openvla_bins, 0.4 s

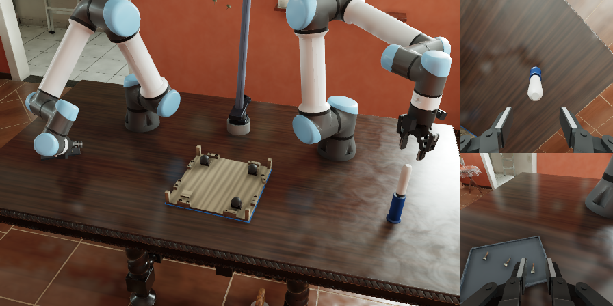R -621 -33 1858, -5 -2 100, 100 -3 5, 26. L 546 -13 1435, -2 83 55, 45 50 -74, 63. Camera 1075, 1 -83 -56

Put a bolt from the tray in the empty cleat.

124 133 134 135 132 132 77 128 128 128 128 128 128 187
